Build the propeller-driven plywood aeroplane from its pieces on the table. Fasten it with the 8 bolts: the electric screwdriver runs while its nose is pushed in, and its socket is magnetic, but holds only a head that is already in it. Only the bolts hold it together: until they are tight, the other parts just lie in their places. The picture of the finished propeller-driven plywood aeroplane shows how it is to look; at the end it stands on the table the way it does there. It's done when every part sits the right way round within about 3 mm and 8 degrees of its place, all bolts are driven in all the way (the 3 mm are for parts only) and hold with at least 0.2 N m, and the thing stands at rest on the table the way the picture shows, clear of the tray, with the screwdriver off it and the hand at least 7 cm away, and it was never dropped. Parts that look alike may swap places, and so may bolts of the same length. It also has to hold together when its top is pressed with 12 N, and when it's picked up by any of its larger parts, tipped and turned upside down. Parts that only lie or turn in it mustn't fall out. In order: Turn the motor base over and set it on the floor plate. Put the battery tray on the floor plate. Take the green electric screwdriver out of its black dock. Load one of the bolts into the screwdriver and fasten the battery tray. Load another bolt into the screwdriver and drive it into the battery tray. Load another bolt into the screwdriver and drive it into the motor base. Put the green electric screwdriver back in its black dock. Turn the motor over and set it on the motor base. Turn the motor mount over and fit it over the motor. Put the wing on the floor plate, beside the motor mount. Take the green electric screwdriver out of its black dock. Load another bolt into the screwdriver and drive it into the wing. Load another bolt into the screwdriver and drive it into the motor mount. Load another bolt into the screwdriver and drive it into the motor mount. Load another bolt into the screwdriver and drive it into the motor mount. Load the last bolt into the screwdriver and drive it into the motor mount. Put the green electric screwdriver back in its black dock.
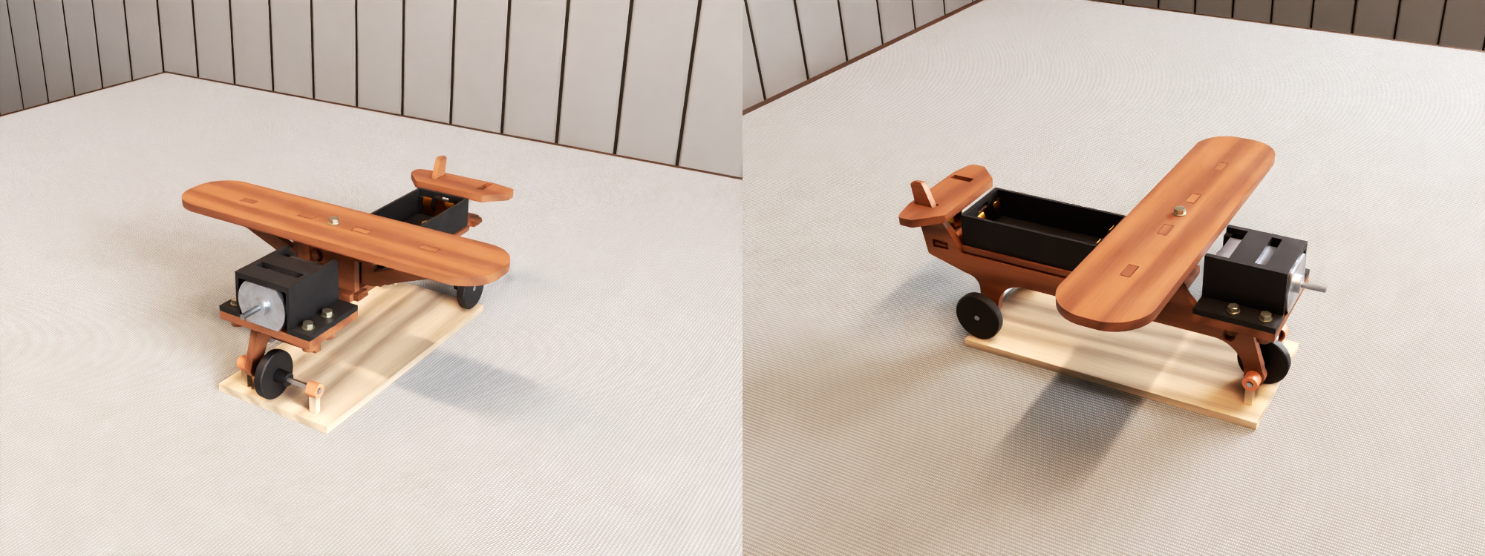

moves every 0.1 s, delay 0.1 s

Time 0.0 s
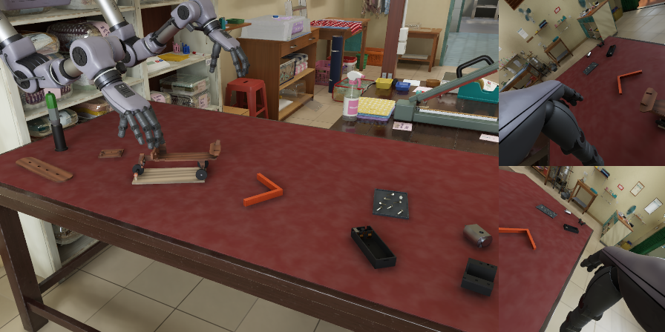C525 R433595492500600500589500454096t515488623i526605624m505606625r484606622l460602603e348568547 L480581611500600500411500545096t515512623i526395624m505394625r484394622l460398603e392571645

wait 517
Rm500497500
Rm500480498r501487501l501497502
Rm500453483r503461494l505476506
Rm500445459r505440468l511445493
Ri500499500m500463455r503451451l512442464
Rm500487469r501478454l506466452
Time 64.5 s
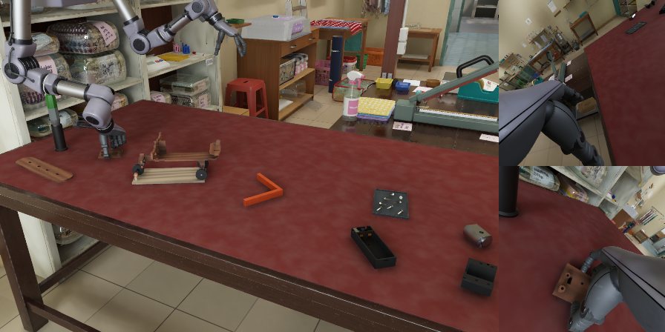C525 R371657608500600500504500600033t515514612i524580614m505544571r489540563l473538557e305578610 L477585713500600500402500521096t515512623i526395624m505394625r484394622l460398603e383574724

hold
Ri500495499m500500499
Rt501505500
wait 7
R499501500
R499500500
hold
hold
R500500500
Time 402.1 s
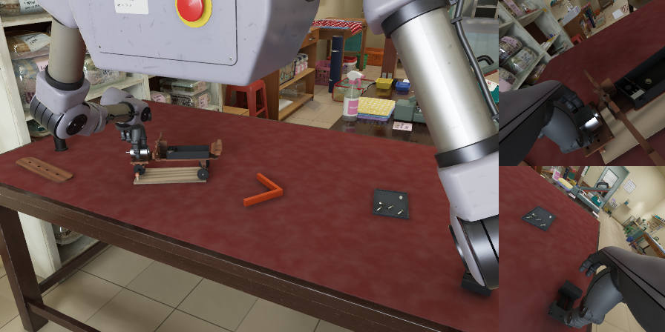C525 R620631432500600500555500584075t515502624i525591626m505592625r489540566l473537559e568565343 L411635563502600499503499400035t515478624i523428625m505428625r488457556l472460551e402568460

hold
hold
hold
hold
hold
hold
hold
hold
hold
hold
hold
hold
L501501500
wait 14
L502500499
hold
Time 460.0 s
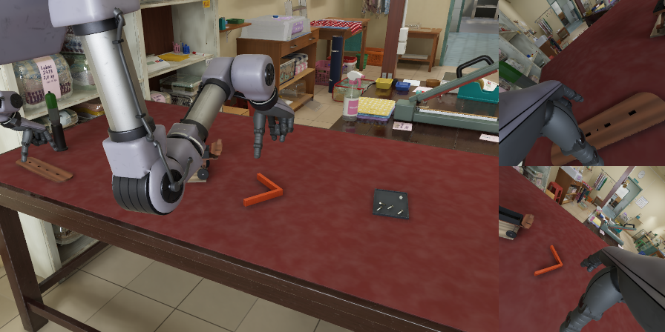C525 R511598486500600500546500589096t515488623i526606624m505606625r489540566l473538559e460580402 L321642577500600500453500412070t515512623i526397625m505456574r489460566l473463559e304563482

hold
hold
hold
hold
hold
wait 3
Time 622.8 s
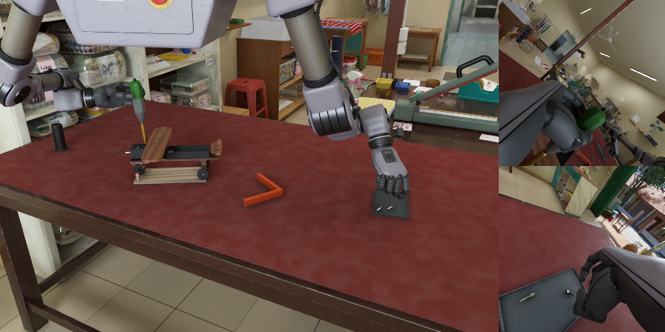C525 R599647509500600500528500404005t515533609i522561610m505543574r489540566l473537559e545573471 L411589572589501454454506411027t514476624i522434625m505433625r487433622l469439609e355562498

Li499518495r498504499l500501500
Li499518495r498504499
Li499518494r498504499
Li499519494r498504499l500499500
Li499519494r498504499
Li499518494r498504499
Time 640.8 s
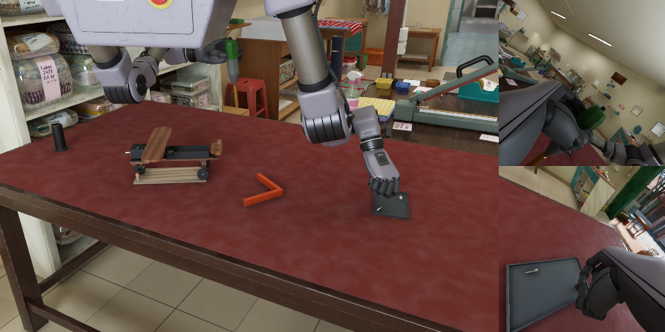C525 R591648513494599509546511412000t515539608i521551609m505544568r488541561l473539555e540576464 L486558567553511416416520449027t515475624i522433626m505433625r488434622l469439610e420569517

R462486523515472509500 Li499519494r498504499
R461486523515472510500 Li499519494r498504499
R460486525515471510500 Li499519494r498504499l500501500
R461486526515471510500 Li499519494r498504499
R461485526515471510500 Li499519494r498504499
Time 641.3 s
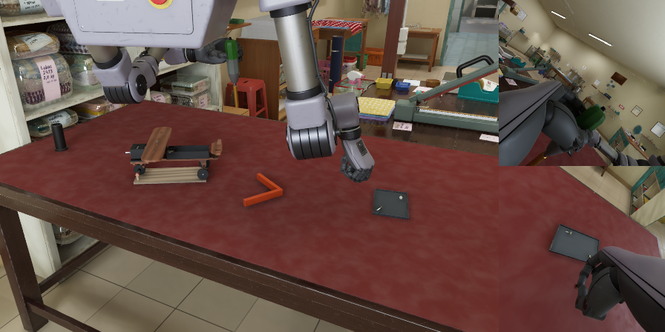C525 R570640525469592524577539450000t515539608i521551609m505544568r488541561l473539555e531579451 L486558567553511416416520449027t515475624i522433626m505433625r488434622l469438610e420569517

R462485526515471510500 Li499519494r498504499l500499500
R462486525515472510500 Li499519494r498504499
R461486526516471511500 Li499519494r498504499
R461486526515472511500 Li499519494r498504499l500501500
R460486528516471511500 Li499519494r498504499
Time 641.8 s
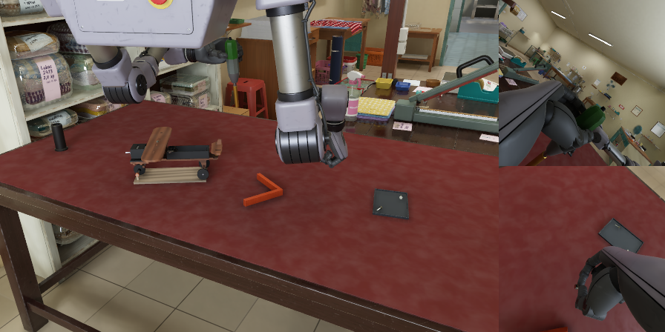C525 R547632539439576522579560511000t515539608i521551609m505544568r488541561l473539555e525580449 L486558567553511416416520449027t515475624i522433626m505433625r488434622l469438610e420569517

R460486528515471510500 Li499519494r498503499
R461486527515471510500 Li499519494r498503499l500499500
R461486528515471510500 Li499519494r498503499
R460487529515472510500 Li499519494r498503499
R459487530515471510500 Li499519494r498503499l500501500
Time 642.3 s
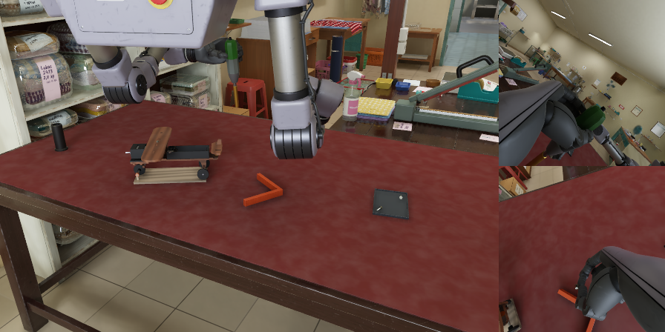C525 R526624552420561503549562561000t515539608i521551609m505544568r488541561l473539555e523580459 L486558567553511416416520449027t515475624i522433626m505433625r487433622l469438610e420569517

R458486529515471511500 Li499519494r498503499
R457485529515471511500 Li499519494r498503499
R457486528514471510500i500496497 Li499519494r498503499l500499500
R458487527514472509500 Li499519494r498503499
R460486528514473509500 Li499519494r498503499
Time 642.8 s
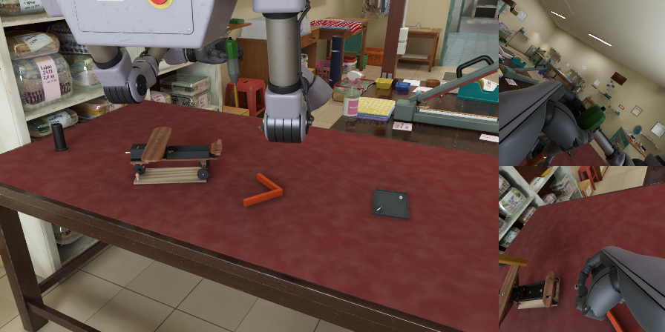C525 R506617564416549478505548587000t515539608i521551609m505544568r488541561l473539555e520578475 L486558567553511416416520449027t515475624i522433626m505433625r487433621l469439610e420569517

R467486523512477508500 Li499519494r498503500l500501500
R476485517509483506500t502503499 Li499519494r498503500
R485484510506489504500 Li499519494r498503499
R492484504 Li499519494r498504499l500499500
R496486501501498500500 Li499519494r498504499
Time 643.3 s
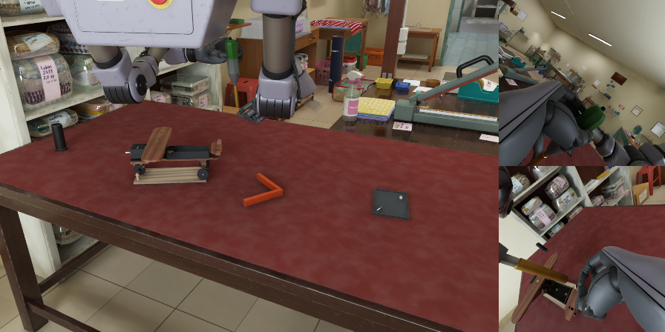C525 R491610573422545457468530590000t515539608i521551609m505544568r488541561l473539555e517571494 L486558567553511416416520449027t515475624i522433626m505433625r487433622l469439610e420569517

Li499519494r498503499
Li499519494r498503499l500501500
Li499519494r498503499
Li499519494r498503499
Li499519494r498503499l500499500
Li499519494r498503499
Li499519494r498503499
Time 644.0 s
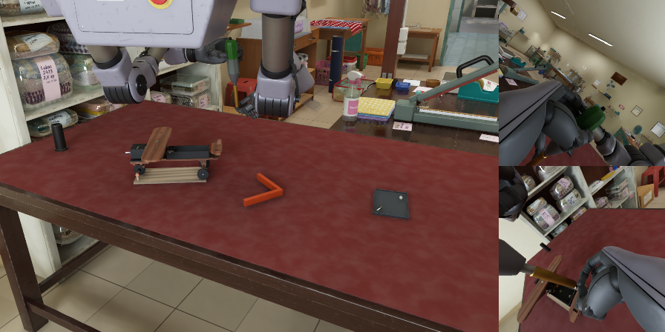C525 R490606573423546456466529590000t515539608i521551609m505544568r488541561l473539555e516571494 L486558567553511416416520449027t515475624i522433626m505433625r487433621l469438610e420569517

Li499519494r498503500l500501500
Li499519494r498503500
Li499519494r498503499
Li499519494r498504499l500499500
R500499500 Li499519494r498504499
Li499519494r498503499
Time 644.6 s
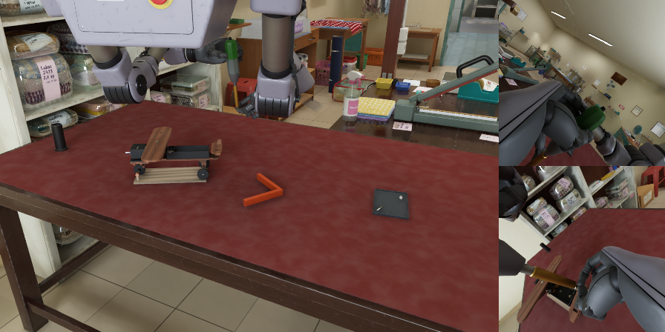C525 R490606573423546456466529590000t515539608i521551609m505544568r488541561l473539555e516571494 L486558567553511416416520449027t515475624i522433626m505433625r487433622l469439610e420569517

Li499519494r498503499l500501500
Li499519494r498503499
Li499519494r498503499
Li499519494r498503499l500499500
Li499519494r498503499
Li499519494r498503500
Li499519494r498503500
Li499519494r498503499l500501500
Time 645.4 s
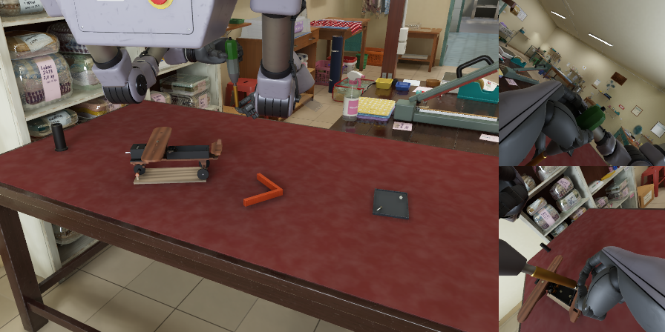C525 R490606573423546456466529590000t515539608i521551609m505544568r488541561l473539555e516571494 L486558567553511416416520449027t515475624i522433626m505433625r487433622l469438610e420569517

Li499519494r498504499
Li499519494r498504499
Li499519494r498503499
Li499519494r498503499l500499500
Li499519494r498503499
Li499519494r498503499
Lt505467488i499519494r498503499l500501500
Li499519494r498503499
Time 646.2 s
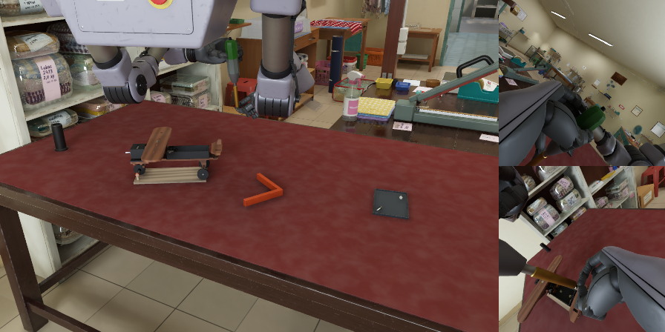C525 R490606573423546456466529590000t515539608i521551609m505544568r488541561l473539555e516571494 L486558567553511416416520449027t515475624i522433626m505433625r487433621l469438610e420569517

Li499519494r498503500
Li499519494r498503500l500499500
Li499519494r498503499
Li499519494r498504499
Li499519494r498504499l500501500
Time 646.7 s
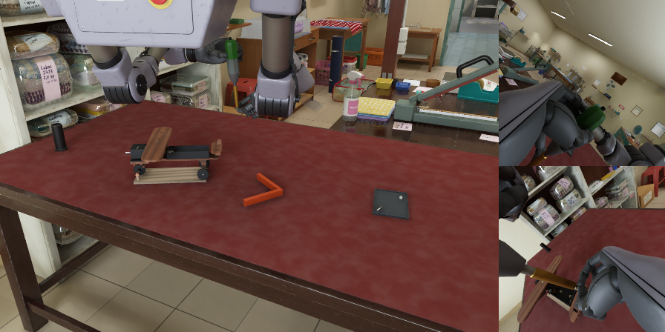C525 R490606573423546456466529590000t515539608i521551609m505544568r488541561l473539555e516571494 L486558567553511416416520449027t516475624i522433626m505433625r488434622l469438610e420569517

Li499519494r498503499
Li499519494r498503499
Li499519494r498503499l500499500
Li499519494r498503499
Li499519494r498503499
Li499519494r498503500l500501500
Li499519494r498502500
Li499519494r498503499
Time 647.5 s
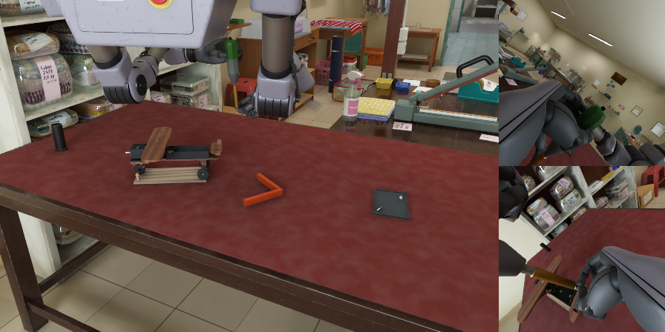C525 R490606573423546456466529590000t515539608i521551609m505544568r488541561l473539555e516571494 L486558567553511416416520449027t516475624i522433626m505433625r487433622l469439610e420569517

Li499519494r498504499l500499500
Li499519494r498503499
Li499519494r498503499
Li499519494r498503499
Li499519494r498503499l500501500
Li499519494r498503500
Li499519494r498503500
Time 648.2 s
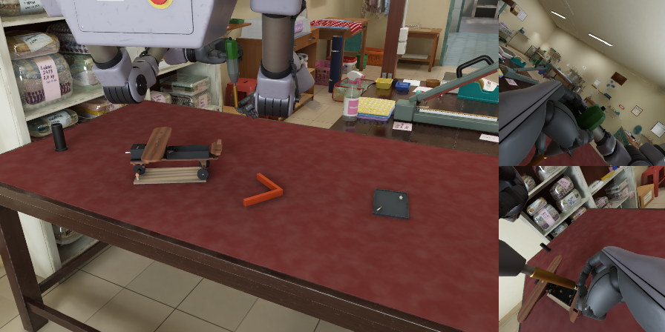C525 R490606573423546456466529590000t515539608i521551609m505544568r488541561l473539555e516571494 L486558567553511416416520449027t516475624i522433626m505433625r487434622l469438610e420569517

Li499519494r498503499
Li499519494r498504499l500499500
Li499519494r498504499
Li499519494r498503499
Lt504467488i499519494r498503499l500501500
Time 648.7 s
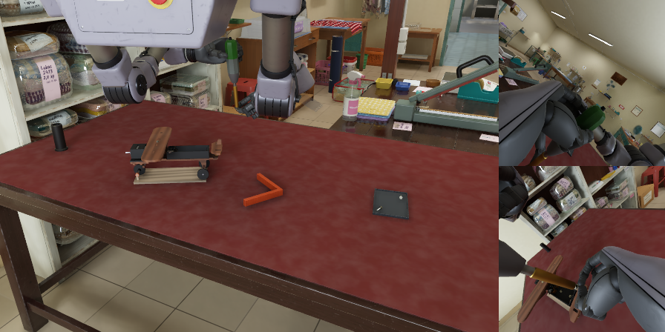C525 R490606573423546456466529590000t515539608i521551609m505544568r488541561l473539555e516571494 L486558567553511416416520449027t516475624i522433626m505433625r488434622l469438610e420569517

Li499519494r498503499
Li499519494r498503499
Li499519494r498503499l500499500
Li499519494r498503499
Li499519494r498503500
Li499519494r498503500l500501500
Li499519494r498503499
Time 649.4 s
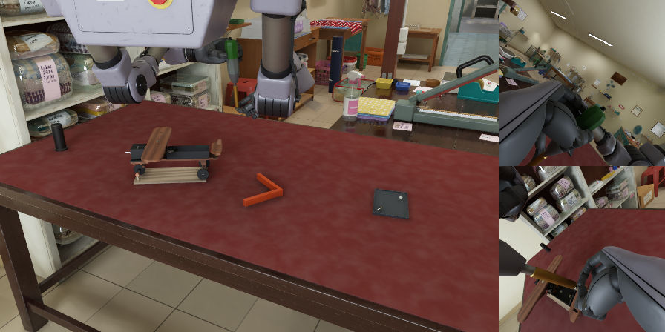C525 R490606573423546456466529590000t515539608i521551609m505544568r488541561l473539555e516571494 L486558567553511416416520449027t515475624i522433626m505433625r487433622l469438610e420569517

Li499519494r498504499
Li499519494r498504499l500499500
Li499519494r498503499
Li499519494r498503499
Li499519494r498503499l500501500
Li499519494r498503499
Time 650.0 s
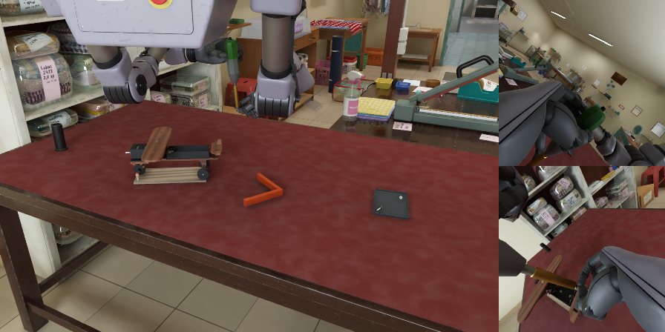C525 R490606573423546456466529590000t515539608i521551609m505544568r488541561l473539555e516571494 L486558567553511416416520449027t515475624i522433626m505433625r487433622l469439610e420569517

Li499519494r498503499
Li499519494r498503499l500499500
Li499519494r498503500
Li499519494r498503500
Li499519494r498503499
Li499519494r498504499l500501500
Li499519494r498504499
Li499519494r498503499
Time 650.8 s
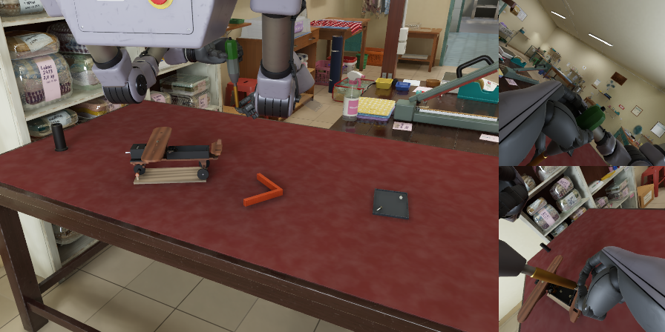C525 R490606573423546456466529590000t515539608i521551609m505544568r488541561l473539555e516571494 L486558567553511416416520449027t515475624i522433626m505433625r487433622l469438610e420569517

Li499519494r498503499
R500499500500500501500 Li499519494r498503499l500499500
R500497500501500504500 Li499519494r498503499
R500496499501501505500 Li499519494r498503499
R500496499501501504500 Li499519494r498503499l500501500
R500497500 Li499519494r498503500
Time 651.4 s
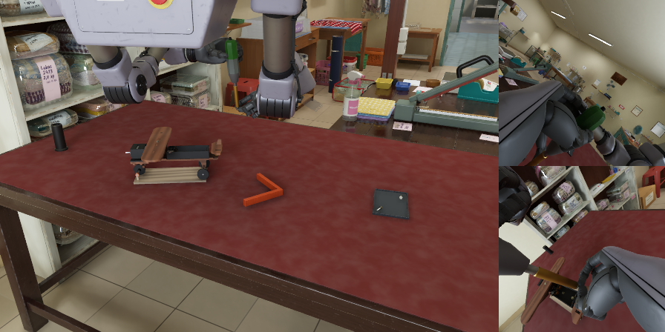C525 R490605573420542457466526590000t515539608i521551609m505544568r488541561l473539555e517571493 L486558567553511416416520449027t515475624i522433626m505433625r487433622l469438610e420569517

R501498502 Li499519494r498503500
R502499502 Li499519494r498503500l500499500
R502499502498499502500 Li499519493m500510496r498504499
R501500501496499505500 Li499519494r498504499
R500500501493499510500 Li499519494r498504499l500501500
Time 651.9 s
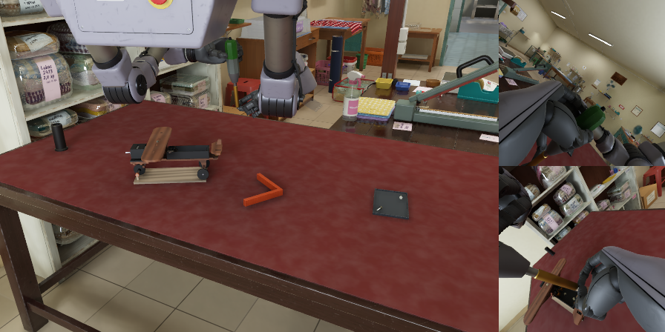C525 R490604573419540456464527590000t515539608i521551609m505544568r488541561l473539555e518571494 L486558567553511416416520449027t515475624i522433625m505433625r487434622l469438610e420569517

R499501499491499514500 Li499519494r498504499
R498501499491498516500 Li499519494r498504499
R498501499492498514500 Li499519494r498504499l500499500
R499500499494499510500 Li499519494r498504499
R499500499496500506500 Li499519494r498504499
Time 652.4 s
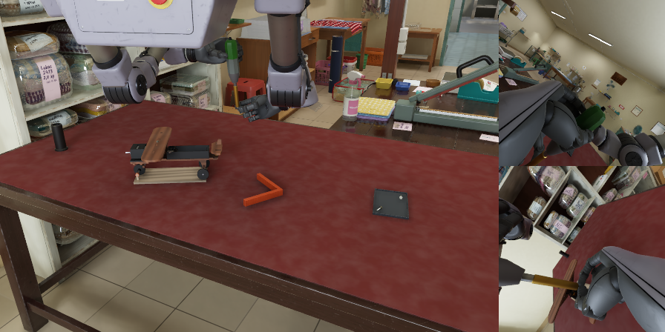C525 R489604573414512450455530584000t516539608i521551609m505544568r488541561l473539555e524566501 L486558567553511416416520449027t515475624i522433626m505433625r488434622l469438610e420569517

R499500500498500503500 Li499519494r498504499l500501500
R499500501 Li499519494r498504499
R500500501 Li499519494r498504499
Li499519494r498504499l500499500
Li499519494r498504499
R500500500 Li499519494r498504499
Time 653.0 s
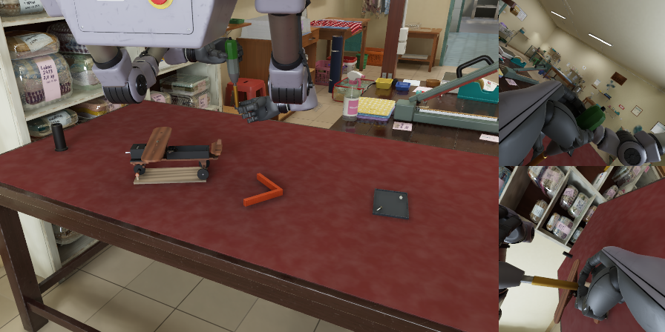C525 R489604572414509450454530583000t516539608i521551609m505544568r488541561l473539555e524565502 L486558567553511416416520449027t515475624i522433626m505433625r488434622l469438610e420569517

Li499519494r498504499
Li499519494r498504499l500501500
R500501500t501503499 Li499519494r498504499
Li499519494r498504499
R500501500 Li499519494r498504499
Li499519494r498504499l500499500
Li499519494r498504499
Li499519494r498504499
Li499519494r498504499l500501500
Li499519494r498504499
Li499519494r498504499
Lt505467488i499519494r498504499l500499500
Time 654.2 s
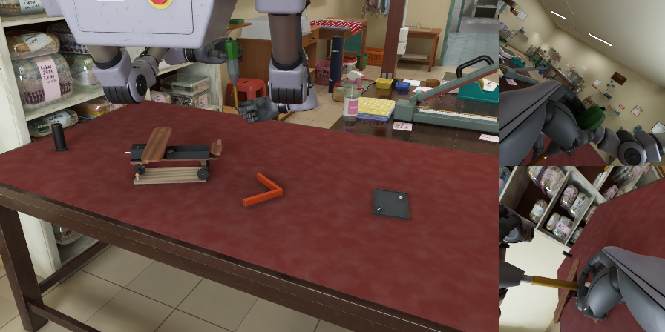C525 R489604572414509450454530583000t516539608i521551609m505544568r488541561l473539555e524565502 L486558567553511416416520449027t515475624i522433626m505433625r488434622l469438610e420569517

Li499519494r498504499
Li499519494r498504499
Li499519494r498504499l500501500
Li499519494r498504499
Li499519494r498504499
Li499519494r498504499l500499500
Li499519494r498504499
Li499519494r498504499
Li499519494r498504499l500501500
Li499519494r498504499
Li499519494r498504499
Li499519494r498504499l500499500
Li499519494r498504499
Li499519494r498504499
Li499519494r498504499
Li499519494r498504499l500501500
Li499519494r498504499
Li499519494r498504499
Li499519494r498504499
Rt500503499 Li499519494r498504499l500499500
Li499519494r498504499
Li499519494r498504499
Li499519494r498504499l500501500
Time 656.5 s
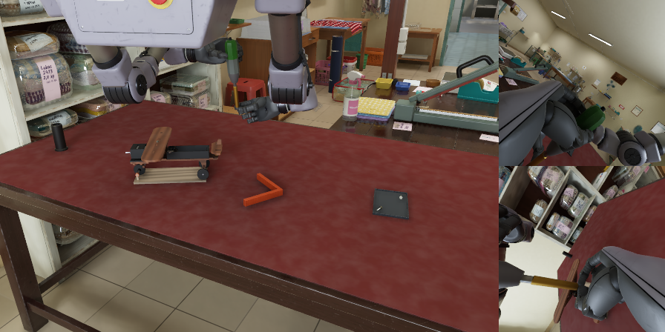C525 R489604572414509450454530583000t515539608i521551609m505544568r488541561l473539555e524565502 L486558567553511416416520449027t515475624i522433626m505433625r488434622l469438610e420569517

Li499519494r498504499
Li499519494r498504499
Li499519494r498504499l500499500
Li499519494r498504499
Li499519494r498504499
Li499519494r498504499l500501500
Li499519494r498504499
Li499519494r498504499
Li499519494r498504499l500499500
Li499519494r498504499
Li499519494r498504499
Li499519494r498504499l500501500
Li499519494r498504499
Li499519494r498504499
Li499519494r498504499l500499500
Li499519494m500509497r498504499
Li499519494r498504499
Li499519494r498504499
Li499519494r498504499l500501499
Li499519494r498504499
Li499519494r498504499l500501500
Li499519494r498504499
Li499519494r498504499
Li499519494r498504499
Li499519494r498504499
Li499519494r498504499
Li499519494r498504499
Li499519494r498504499
Li499519494r498504499
Li499519494r498504499
Li499519494r498504499
Li499519494r498504499
Li499519494r498504499
Li499519494r498504499
R500501500t501501499i500498498 Li499519494r498504499
Rt500501500i500499500 Li499519494r498504499
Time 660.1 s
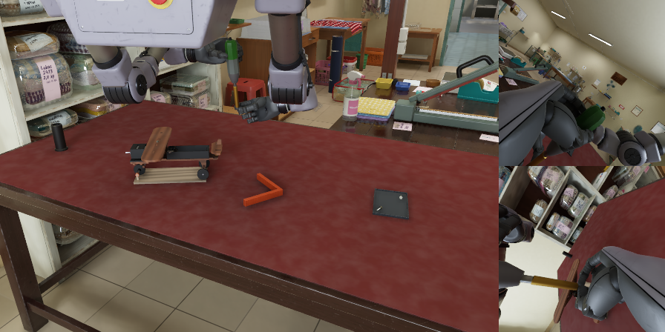C525 R489604572414509450454530583000t515539608i521551609m505544568r488541561l473539555e524565502 L486558567553511416416520449027t515475624i522433626m505433625r488434622l469439609e420569517

Rt500499500i500501500 Li499519494r498504499
Li499519494r498504499
Rt500499500i500501500 Li499519494r498504499
Rt500498500i500502500 Li499519494r498504499
Rt500495500i501507500m500500502r500500501l500500501 Li499519494r498504499
Rt500494500i501508500m500500504r500499503l500499503 Li499519494r498504499
Rt500496500m500500505r500499504l500499503 Li499519494r498504499
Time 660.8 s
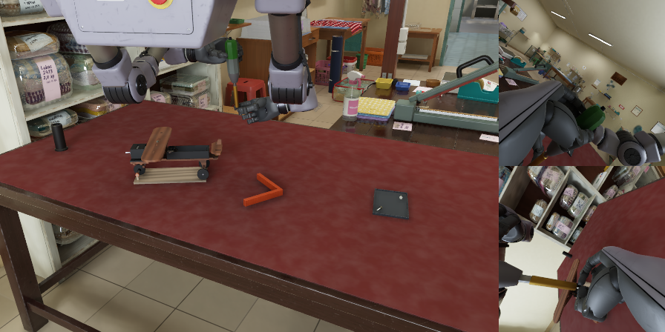C525 R489604572414509450454530583000t515536608i522555609m505544568r488541561l473539555e524565502 L486558567553511416416520449027t516475624i522433626m505433625r488434622l469439609e420569517

Rr500499504l500499503 Li499519494r498504499
Rm500500502 Li499519494r498504499
Li499519494r498504499
R502501501500502500500m500500501 L499498500i499519494r498504499
R505504502500507501500 L497494499i499519494r498504499
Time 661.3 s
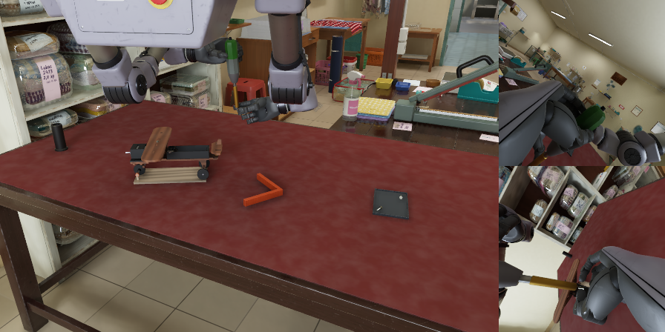C525 R489604572414509450454530584006t515532608i522561609m505544574r489540566l473537559e524565502 L486558567553511416416520449027t516475624i522433626m505433625r488434622l469439609e420569517

R510507503501512502500 L491494498500499500500i499519494r498504499
R515508503501514502500 L480499496499498500500i499519494r498504499
R522507504501513501500 L467507495498497501500i499519494r498504499
R529505504501511498500 L456512493497496501500i499519494r498504499
R536502501503509492500 L447514492496495501500i499519494r498504499
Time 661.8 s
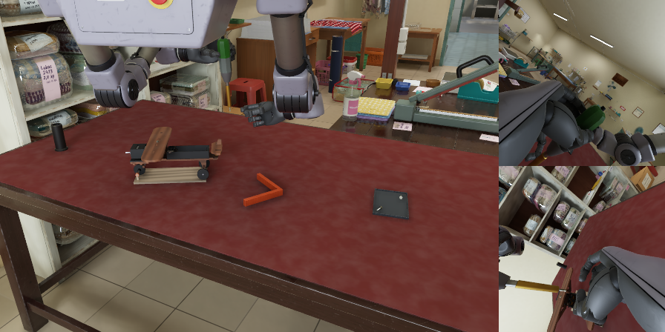C525 R495607574406508466469528591006t515532608i522561609m505544574r489540566l473537559e527569495 L479558565555511417417519447027t516475624i522433626m505433625r488434622l469439609e413572515

R537496494504507483500 L444515490496494500500i499519494r498504499
R535491486505505476500 L443516490496495500500i499519494r498504499
R536488480505504470500 L444517491496495501500i499519494r498504499
R537488477505503468500 L445516492497495501500i499519494r498504499
R537487478505503468500 L446515490497495500500i499519494r498504499
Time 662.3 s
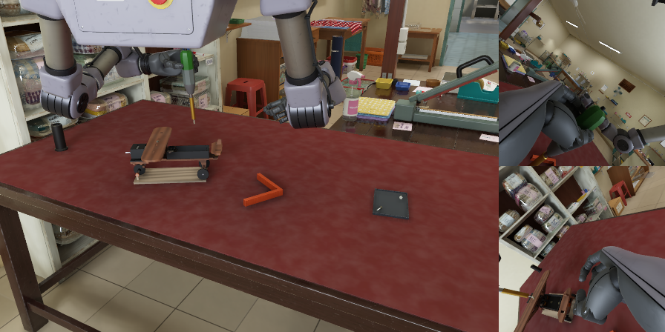C525 R514606571411540478489528595006t515532608i522561609m505544574r489540566l473537559e534574480 L451566561563507423423514438027t516475624i522433626m505433625r488434622l469439609e382573505

R538487479505503467500 L444515489496495500500i499519494r498504499
R538488479506503467500 L444515489496495501500i499519494r498504499
R535491479505503468500 L446514490497495501500i499519494r498503499
R536491477505503466500 L446515491496495501500i499519494r498503499
R534491477505503467500 L452515492496496500500i499519494r498503499
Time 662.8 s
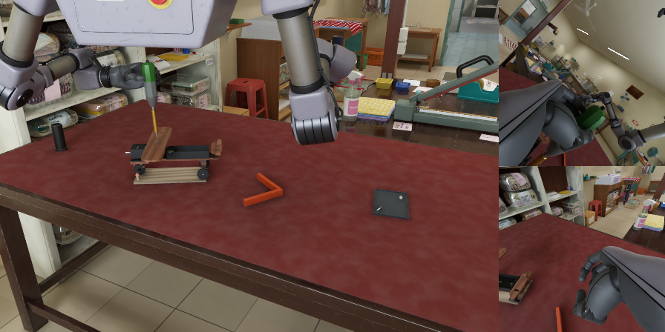C525 R534601560446584490509518598006t515532608i522561609m505544574r489540566l473537559e535577466 L423573556570504429429509430027t516475624i522433626m505433625r488434622l469439609e354562495

R534491479505503468500 L463515494498497500500i499519494r498503499
R532493483504503471500 L478517496499498500500i499519494r498503499
R524495487503502478500 L490523498i499519494r498503499
R515497491501501485500 L498526500i499519494r498503499
L501525500i499519494r498503499
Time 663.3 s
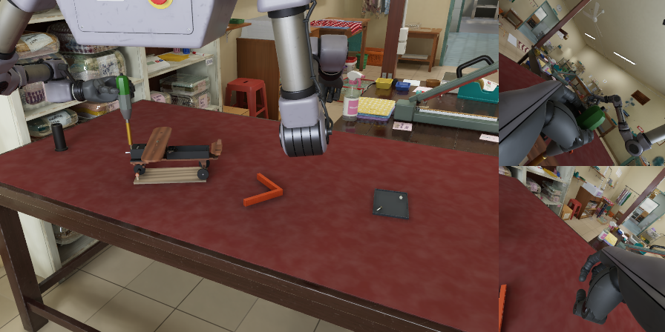C525 R552598551494600500520501598006t515532608i522561609m505544574r489540566l473537559e528580456 L407582553574501433433506426027t516475624i522433626m505433625r488434622l469439609e347557492

R502500500 L501519501i499519494r498503500
R500501501500500500500 L500509501i499519494r498503500
Li499519494r498503499
L500500500i499519494r498504499
Li499519494r498504499
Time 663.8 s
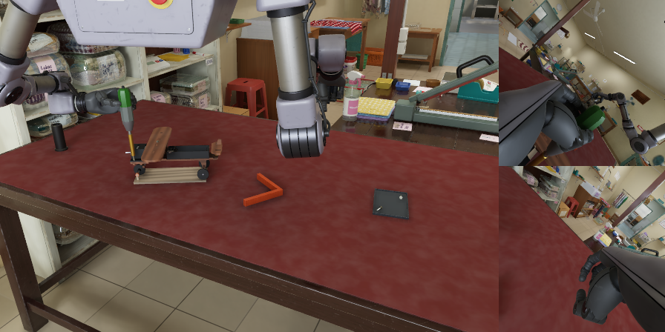C525 R554598550500600500521500598006t515532608i522561609m505544574r489540566l473537559e527580455 L407590553574501433433506426027t516475624i522433626m505433625r487434622l469439609e352561494

Li499519494r498503499
L500499500i499519494r498503499
Li499519494r498503499
Li499519494r498503499
Li499519494r498503499
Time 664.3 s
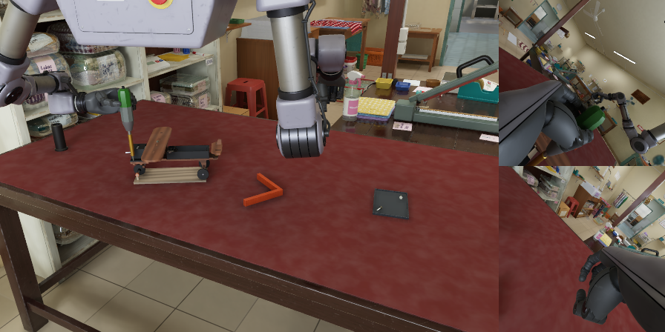C525 R554598550500600500521500598006t515532608i522561609m505544574r489540566l473537559e527580455 L407591553574501433433506426027t516475624i522433626m505433625r487433622l469439609e352561494

Li499519494r498503499
Li499519494r498503500
Li499519494r498503500
Li499519494r498503499
Li499519494r498504499
Lt504467488i499519494r498504499
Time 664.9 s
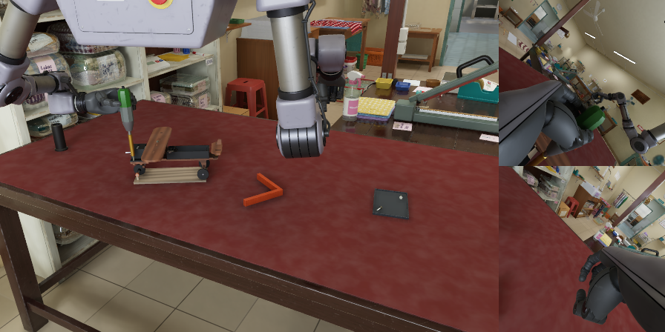C525 R554598550500600500521500598006t515532608i522561609m505544574r489540566l473537559e527580455 L407591553574501433433506426027t516475624i522433626m505433625r487434622l469439609e352561494

Li499519494r498503499
Li499519494r498503499
Li499519494r498503499
Li499519494r498503499
Li499519494r498503499
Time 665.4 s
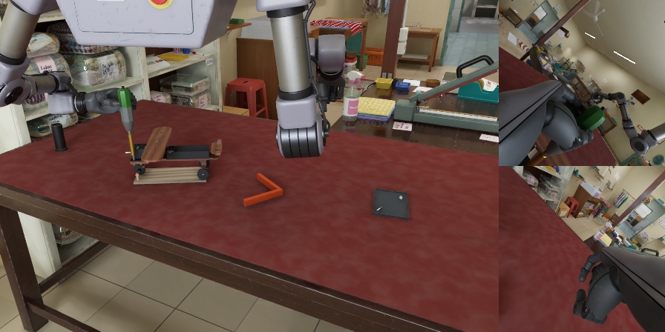C525 R554598550500600500521500598006t515532608i522561609m505544574r489540566l473537559e527580455 L407591553574501433433506426027t515475624i522433626m505433625r487433621l469439609e352561494

Li499519494r498503499
Li499519494r498503500
Li499519494r498503500
Li499519494r498503499
Li499519494m500510496r498504499
Li499519494r498504499
Li499519493r498503499
